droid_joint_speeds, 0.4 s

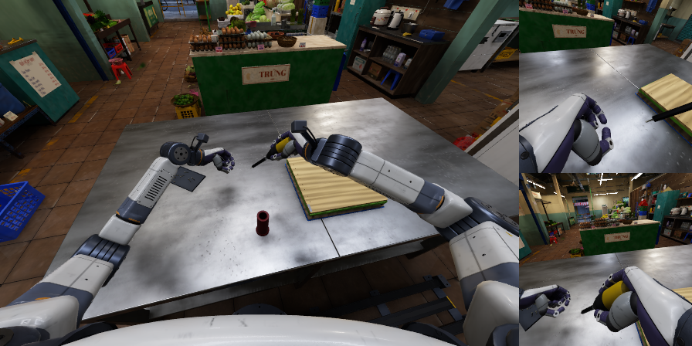R joints 56 44 -58 126 31 -65 98, 549 -49 233, 24 65 -73, 97 -20 14, 27, tips 15 24 124, 23 65 125, 6 66 126, -10 43 56, -22 42 51. L joints 34 30 -28 93 64 -64 36, 601 103 100, -17 -68 -71, -99 13 12, 0, tips 17 -36 107, 18 -58 108, 7 -43 73, -10 -41 64, -22 -40 58. Torso joints 646. Base. Head 0 48. Camera 129 1 596, 67 0 -74, 0 -100 0

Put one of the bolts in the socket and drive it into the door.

[0.14, 0.20, -0.03, 0.01, 0.41, -0.02, -0.42, 0.88, 0.000, 0.000, 0.000, 0.000, 0.000, 0.000, 0.000, 0.000, 0.000, 0.000, 0.000, 0.000, 0.000, 0.000, 0.000, -0.04, 0.06, -0.07, 0.22, -0.75, -0.13, 0.68, 0.97, 0.000, 0.000, 0.000, 0.000, 0.000, 0.000, 0.000, 0.001, 0.003, 0.000, 0.000, 0.003, 0.002, 0.003, 0.004, 0.000, 0.000, 0.000, 0.000, 0.00, 0.00]
